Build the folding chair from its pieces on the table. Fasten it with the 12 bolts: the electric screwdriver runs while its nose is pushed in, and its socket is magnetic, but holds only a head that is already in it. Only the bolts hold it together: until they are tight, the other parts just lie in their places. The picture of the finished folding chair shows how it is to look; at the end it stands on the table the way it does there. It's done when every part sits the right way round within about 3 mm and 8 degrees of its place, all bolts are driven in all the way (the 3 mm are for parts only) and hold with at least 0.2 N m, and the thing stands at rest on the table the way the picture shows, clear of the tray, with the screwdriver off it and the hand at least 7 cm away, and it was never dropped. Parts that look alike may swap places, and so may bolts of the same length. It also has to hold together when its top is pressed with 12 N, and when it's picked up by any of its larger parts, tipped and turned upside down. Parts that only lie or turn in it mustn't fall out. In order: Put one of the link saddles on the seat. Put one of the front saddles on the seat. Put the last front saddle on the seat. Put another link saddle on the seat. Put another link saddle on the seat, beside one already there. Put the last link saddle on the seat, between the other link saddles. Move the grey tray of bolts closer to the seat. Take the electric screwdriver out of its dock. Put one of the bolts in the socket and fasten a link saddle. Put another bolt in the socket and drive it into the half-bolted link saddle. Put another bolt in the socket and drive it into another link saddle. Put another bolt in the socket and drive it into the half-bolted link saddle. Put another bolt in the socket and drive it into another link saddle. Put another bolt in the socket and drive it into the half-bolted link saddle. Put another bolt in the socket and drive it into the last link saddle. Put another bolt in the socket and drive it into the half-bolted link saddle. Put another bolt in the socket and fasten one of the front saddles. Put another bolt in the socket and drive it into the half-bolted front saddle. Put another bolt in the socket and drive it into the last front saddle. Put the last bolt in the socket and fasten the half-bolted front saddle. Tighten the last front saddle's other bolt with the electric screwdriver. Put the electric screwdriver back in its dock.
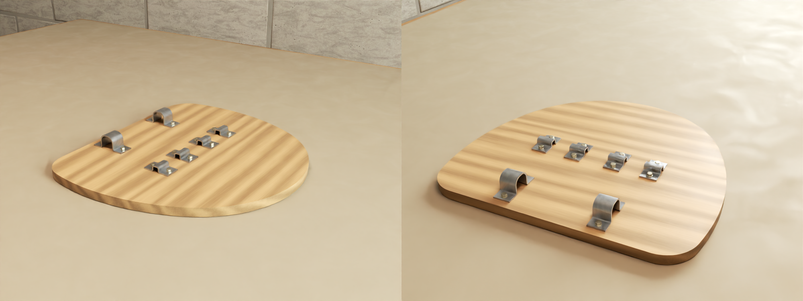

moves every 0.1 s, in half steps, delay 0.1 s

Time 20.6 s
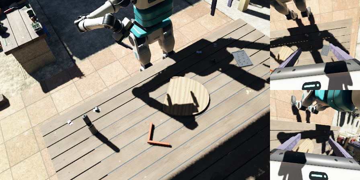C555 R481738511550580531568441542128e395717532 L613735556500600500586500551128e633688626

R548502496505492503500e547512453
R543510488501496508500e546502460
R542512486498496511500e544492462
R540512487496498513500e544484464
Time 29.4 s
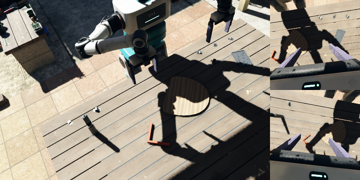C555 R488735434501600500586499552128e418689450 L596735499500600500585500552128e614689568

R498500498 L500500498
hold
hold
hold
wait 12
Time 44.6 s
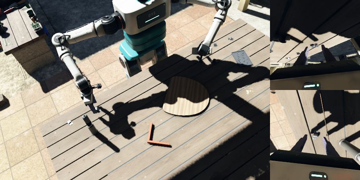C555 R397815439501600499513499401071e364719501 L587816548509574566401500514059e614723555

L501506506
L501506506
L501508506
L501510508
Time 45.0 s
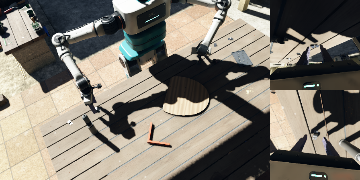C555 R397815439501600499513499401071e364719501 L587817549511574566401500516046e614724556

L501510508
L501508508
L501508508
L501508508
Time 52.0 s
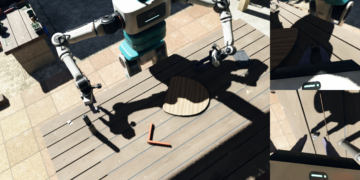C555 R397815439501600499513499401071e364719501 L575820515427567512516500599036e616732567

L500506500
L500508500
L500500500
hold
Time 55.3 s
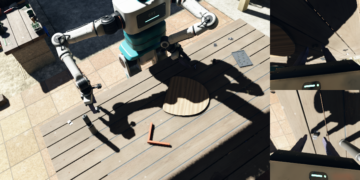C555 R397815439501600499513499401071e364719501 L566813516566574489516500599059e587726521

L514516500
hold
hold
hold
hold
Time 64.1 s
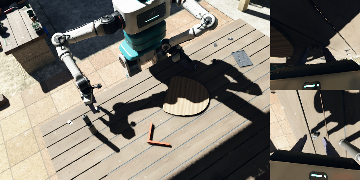C555 R397815439501600499513499401071e364719501 L568816516566574489516500599059e588727522

L508510499
L508508497
L508508497
L506508499
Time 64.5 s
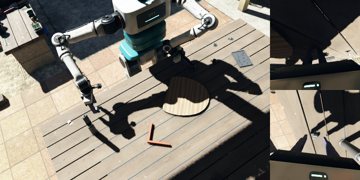C555 R397815439501600499513499401071e364719501 L570818515566574489516500599019e588727522

L506508501
L508508499
L508506499
L506506499
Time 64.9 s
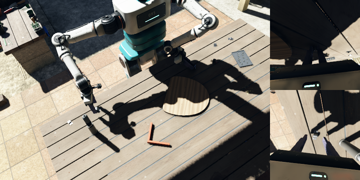C555 R397815439501600499513499401071e364719501 L571820515566574489516500599019e589728523

L504506499
L502504500
L502502500
L502502500
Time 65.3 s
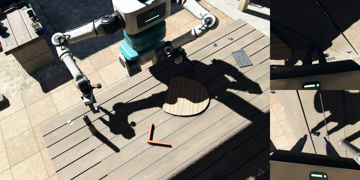C555 R397815439501600499513499401071e364719501 L572821515566574489516500599019e589728523

L504504499
hold
L500500500
hold
hold
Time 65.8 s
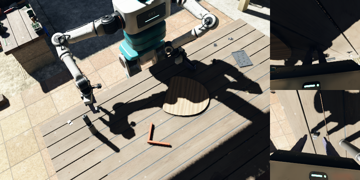C555 R397815439501600499513499401071e364719501 L572821515566574489516500599019e590728523

hold
hold
hold
L500500500500500500481
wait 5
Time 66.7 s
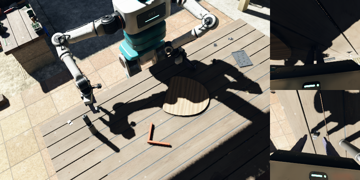C555 R397815439501600499513499401071e364719501 L572821515566574489516500599009e589728523

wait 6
L500498500
L500482500
L500462500
L497440494501494508500
L495428483501484516500
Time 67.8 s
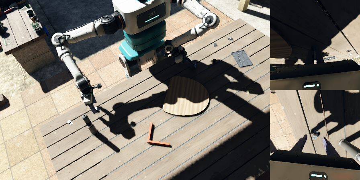C555 R397815439501600499513499401071e364719501 L572817515566575489516500599009e591725523

L488444466501468530500
L475472450500452547500
L466488435494444558500
L465492429488444559500
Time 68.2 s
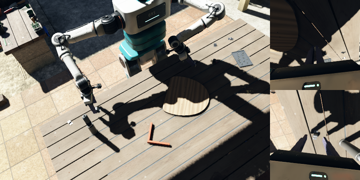C555 R397815439501600499513499401071e364719501 L569805508548588503493500600009e600715531

L465494429482444558500
L465496427475444555500
L466500425469446552500
L468502424462446549500
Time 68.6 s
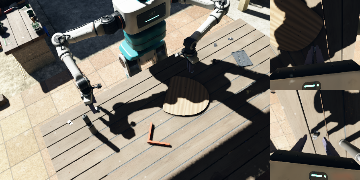C555 R397815439501600499513499401071e364719501 L561804493504600503452500588009e609718543

L472502424457446546500
L476502421453448543500
L482502418447448536500
L484502420447448532500
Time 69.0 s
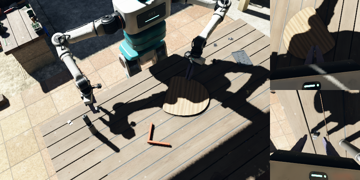C555 R398815439501600499513499401071e364719501 L555803475475592469421500562009e614726557

L484518434452456525500
L487542449460466517500
L491552471475480510500
L492548491
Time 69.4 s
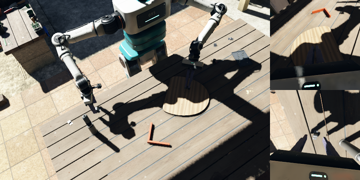C555 R397815439501600499513499401071e364719501 L552807460476570433406500533009e611743565

L494532501
hold
hold
hold
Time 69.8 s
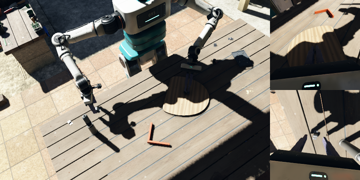C555 R397815439501600499513499401071e364719501 L552814459477567429405499530009e608750567

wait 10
L498502500
L496506503
L498508502e498502498
L500508500500498500500
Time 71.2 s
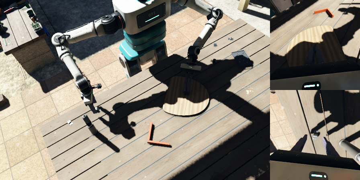C555 R397815439501600499513499401071e364719501 L551815459477567429405499530009e608750567

L500508498
hold
L500502500
L500504500
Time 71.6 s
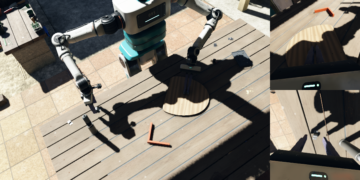C555 R397815439501600499513499401071e364719501 L551816459478567429404499529009e608751567

hold
L500504500
L500506502
L500508502
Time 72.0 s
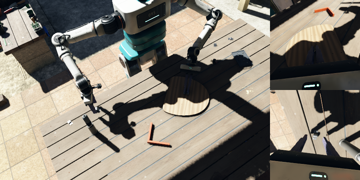C555 R397815439501600499513499401071e364718501 L551817459478567429404499529009e608751567

L500500500
hold
hold
hold
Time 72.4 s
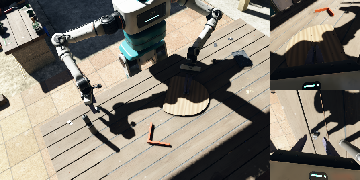C555 R397815439501600499513499401071e364719501 L551817459478567429404499529009e608751567

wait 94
R500504500500500500475 L500500502
R504512499500502500500
R506520499500504500460
R504522499500504500460
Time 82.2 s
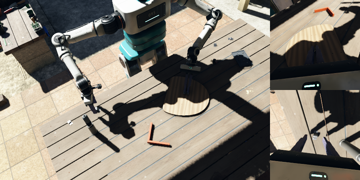C555 R398816439501600499513499401070e364718500 L551817460478567429404499529009e608751567

R502522502500502500481
R502522502e505490483
R500518500
R500510500
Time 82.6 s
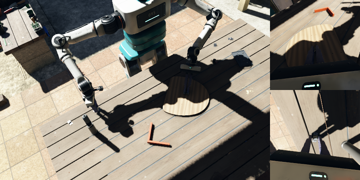C555 R399821439501600500511499401029e365717497 L551816460478567429404499529009e608751567

hold
hold
R500498500500500500471
hold
R500500500
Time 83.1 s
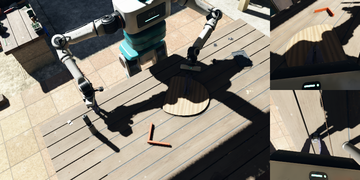C555 R399822439501600499511499401029e365717496 L551817460478567429404499529009e607751567

hold
hold
hold
hold
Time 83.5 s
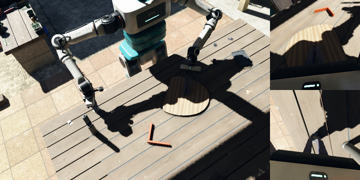C555 R399822439501600499511499401020e365717496 L551817460478567429404499529009e607751567

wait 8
L500500500500500500514
R502482500 L500500500500500500509
R504456499500502500500
R514436502 L501484506
R527426503502502500500 L502462512500500498497
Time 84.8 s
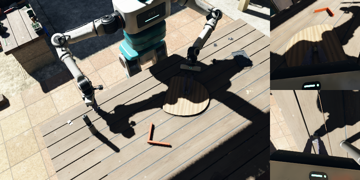C555 R399816439501600499510499401020e365717498 L551816460478567429404499529018e607751567

R556444504502506502500 L512442520504494497500
R586476505500508502500 L521434527510482498507
R601496509500508500500e520500442 L542456545524460498500e513478502
R604500516502510498500 L563492568538438497505
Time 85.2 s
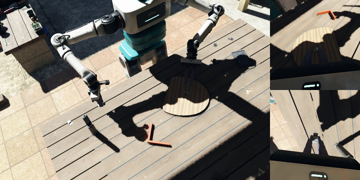C555 R414806440500600500506500400020e365716495 L555804465486571431402499520025e611746570

R602498515500510498500 L573508581545426500500
R602498513500510498500 L570514587546422508506
R605498508500510498500 L568514590545420514500e502494486
R606498504502510500500 L571512591544420519505
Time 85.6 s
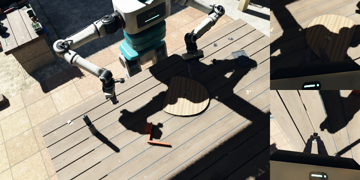C555 R436806443500600499498499400020e372714480 L570805482513590457406498466036e611746568

R608498503502510500500 L568510588541420525500
R609498505500510498500 L562512585536420532505
R605498508498510498500e585490430 L557512583531422535500
R601498509500510498500 L553510580525422538506
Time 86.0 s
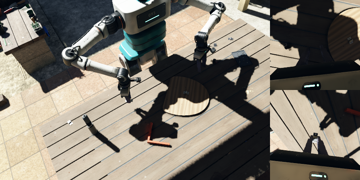C555 R459806444500600500491500400020e388713462 L584808501508599492442498419046e613743571

R601496509500510498500 L550508575518422544500
R603494508500510498500e593496453 L547504573510422545505
R605494508500510498500 L549502569504424546500
R607496508500510498500 L550502562498424545506
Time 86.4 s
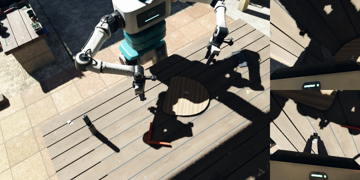C555 R482805446500600500483500401020e409712449 L595809517476597500498499400057e615738589

R605500508500508500500 L551502558490424544500
R601502511500508500500e601504484 L554498555483424544505
R593502512500510498500 L553496550478428538500
R583502510498508498500 L550494542477434530500
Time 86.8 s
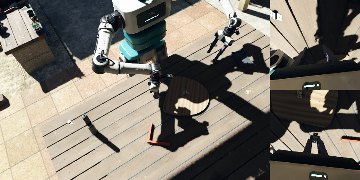C555 R507805448499600500475500403020e436713443 L608809531453581466558500419068e612721616

R574508507500506498500 L544498533476440525503
R564528505500506498500 L533514513475448521500
R551546501500506498500 L519530495480456516500
R528550499 L501534482489474508500
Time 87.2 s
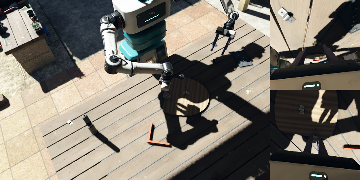C555 R521811449500600500470500404020e451718444 L616812535461566436585500448071e610714620

R510542498 L490528479
R500524498 L491512485
L497502494
hold
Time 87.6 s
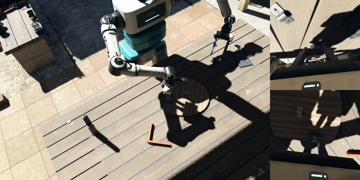C555 R522817449500600500470500405020e453721445 L615816532463565433587500451071e610717619

hold
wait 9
R502502500
R506504499
R508508499
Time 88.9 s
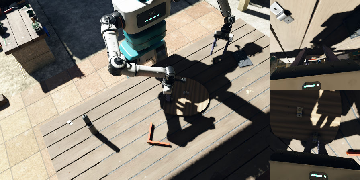C555 R522817449500600500470500405020e452721445 L615815532463565433587500451071e610717619

R506510499
R502508500
R500504502
R500504502
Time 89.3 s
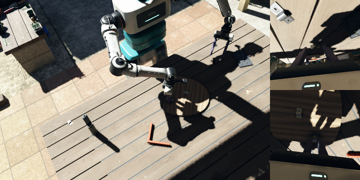C555 R523818448500600500470500405020e454722445 L615816532463565433587500451071e610717619

R500504500
R500506500
R500506500
R500506500
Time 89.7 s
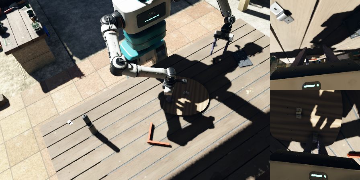C555 R523819448500600500470500405020e454723445 L615815532463565433587500451071e610717619

R500500500
hold
hold
hold
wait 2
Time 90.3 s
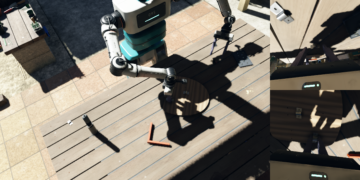C555 R523819448500600500470500405020e454723445 L615815532463565433587500451071e610717619

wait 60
L500500500500500500480
L498502498500498500500
L495506497500496500460
L493508495500496500500
L495510495500496500500
L495510495
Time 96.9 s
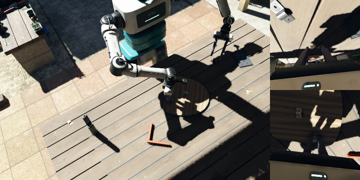C555 R523819448500600500470500405020e454723445 L614816531464565433588500453044e610717619

L495508495
L497506492
L498506490
L499508492
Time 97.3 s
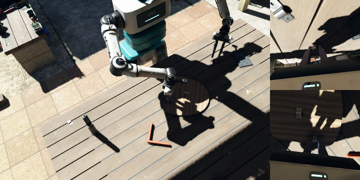C555 R523819448500600500470500405020e454723445 L613818530465565432589500454031e610719619

L499508492
L497504494
L497500496
L499500496
